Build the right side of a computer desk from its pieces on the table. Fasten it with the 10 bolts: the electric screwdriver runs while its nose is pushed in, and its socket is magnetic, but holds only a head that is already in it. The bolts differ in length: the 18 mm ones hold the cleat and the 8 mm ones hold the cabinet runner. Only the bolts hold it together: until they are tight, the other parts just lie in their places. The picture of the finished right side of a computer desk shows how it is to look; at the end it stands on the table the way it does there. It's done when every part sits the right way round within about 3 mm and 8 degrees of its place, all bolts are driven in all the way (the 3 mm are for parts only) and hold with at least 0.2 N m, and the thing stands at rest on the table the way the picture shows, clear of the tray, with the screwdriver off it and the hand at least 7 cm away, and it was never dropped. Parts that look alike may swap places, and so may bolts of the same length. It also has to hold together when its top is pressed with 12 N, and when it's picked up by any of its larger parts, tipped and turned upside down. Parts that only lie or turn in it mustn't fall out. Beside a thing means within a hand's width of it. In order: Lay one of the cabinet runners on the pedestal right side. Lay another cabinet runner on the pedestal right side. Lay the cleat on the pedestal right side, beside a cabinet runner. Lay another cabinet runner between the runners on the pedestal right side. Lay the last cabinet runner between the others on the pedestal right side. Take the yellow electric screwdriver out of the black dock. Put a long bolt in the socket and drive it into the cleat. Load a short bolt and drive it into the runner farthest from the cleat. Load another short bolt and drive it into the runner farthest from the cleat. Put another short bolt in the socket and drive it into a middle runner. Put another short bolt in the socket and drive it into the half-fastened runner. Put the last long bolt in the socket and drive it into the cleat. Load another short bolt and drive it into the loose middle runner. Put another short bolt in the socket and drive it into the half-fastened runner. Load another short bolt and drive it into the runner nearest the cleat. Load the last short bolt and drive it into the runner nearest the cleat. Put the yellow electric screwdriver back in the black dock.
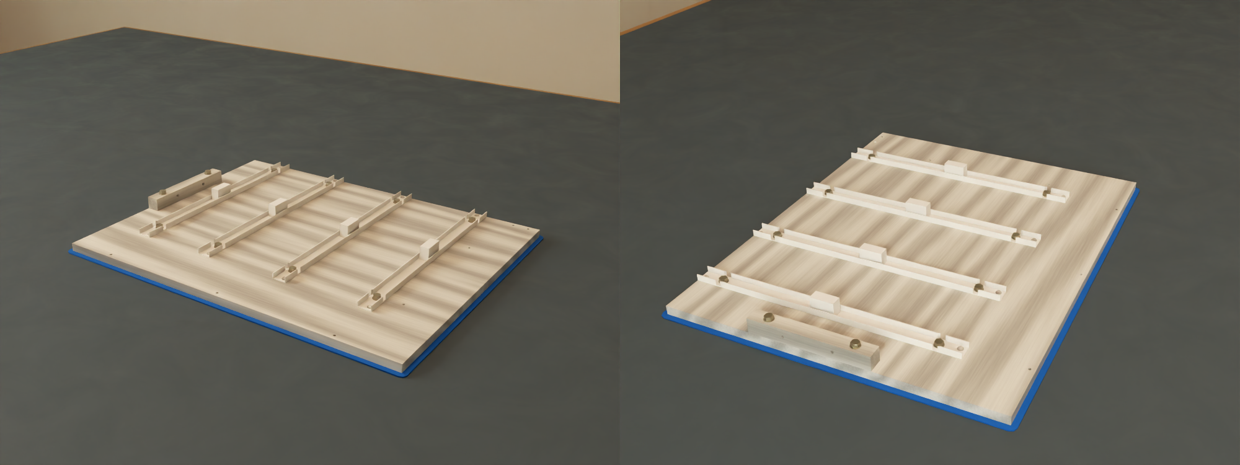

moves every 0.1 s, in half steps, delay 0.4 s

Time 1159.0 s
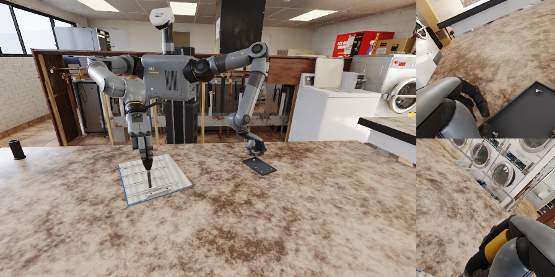C522 R449572398504600497533496406027t517527623i526570625m506570624r486542556e378509484 L565612475508597477405501470001t517466608i525441609m506456575r487460567e562491512

Ri500483495m499484494
Ri500483495m499484494
Ri500483495m499484494 L497502501t500502500i500498500
Ri500483495m499484493 L492512498500496500500
Ri500483495m499484493 L488522497499492502500i500499500
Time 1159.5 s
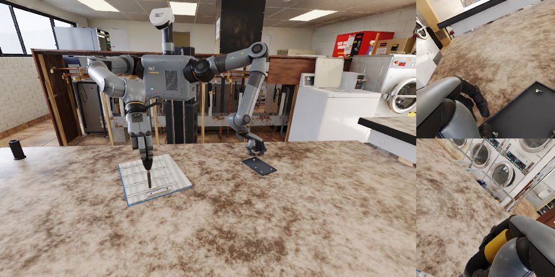C522 R449572398504600497533496406027t517527623i526570625m506570624r486542556e378509484 L565612475508597477405501470001t517466608i525441609m506456575r487460567e562491512

Ri500483495m499484493 L488524497
Ri500483495m499484494 L494520499
Ri500483495m499484494
Ri500483495m499484494 L499502502
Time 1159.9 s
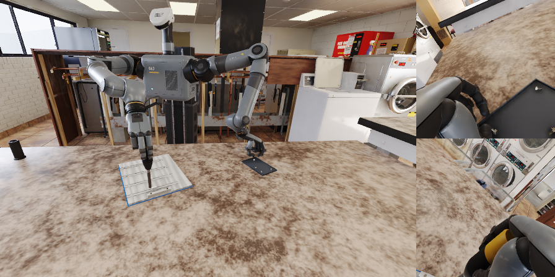C522 R449572399504600497533496406027t517527623i526570625m506570624r486542556e378509484 L564615474508597477406500467004t517468608i525439609m506456575r487460567e562494510

Ri500483495m499484494
Ri500483495m499484494
Ri500483495m499484493
Ri500483495m499484493
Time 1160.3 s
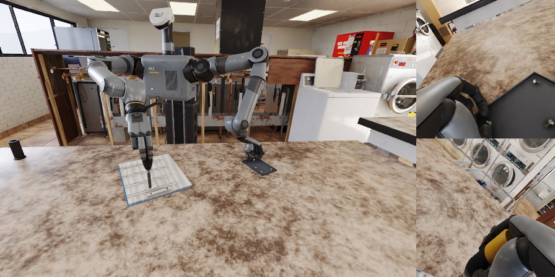C522 R449572398504600497533496406027t517527623i526570625m506570624r486542556e378509484 L563618474508597477406500467004t517468608i525440609m506456575r487460567e562496508

Ri500483495m499484493 L500502500
Ri500483495m499484494
Ri500483495m499484494 L500500500i500499500
Ri500483495m499484494
Ri500483495m499484494
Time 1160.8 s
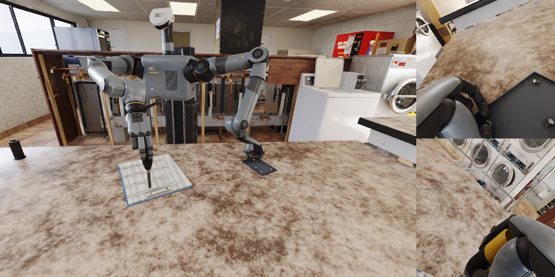C522 R449572399504600497533496406027t517527623i526570625m506570624r486542556e378509484 L563618474508597477406500467004t517468607i525440609m506456575r487460567e562496508

Ri500483495m499484494
Ri500483495m499484493
Ri500483495m499484493
Ri500483495m499484493
Ri500483495m499484494
Ri500483495m499484494
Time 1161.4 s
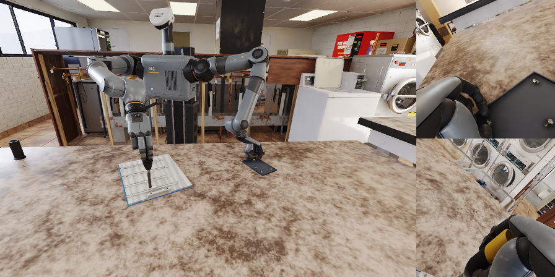C522 R449572399504600497533496406027t517527623i526570625m506570624r486542556e378509484 L563618474508597477406500467004t517468608i525439609m506456575r487460567e562496508

Ri500483495m499484494
Ri500483495m499484494
Ri500483495m499484494
Ri500483495m499484493
Ri500483495m499484493 Li500500501
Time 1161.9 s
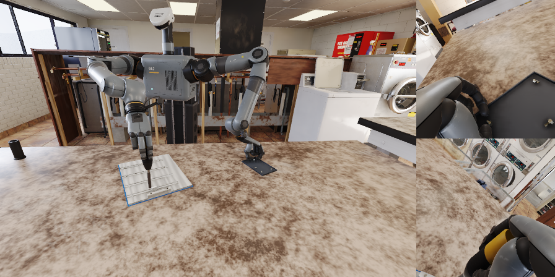C522 R449572398504600497533496406027t517527623i526570625m506570624r486542556e378509484 L563618474508597477406500467004t517468608i525439609m506456575r487460567e562496508

Ri500483495m499484493
Ri500483495m499484494
Ri500483495m499484494
Ri500483495m499484494 L498500499
Ri500483495m499484494
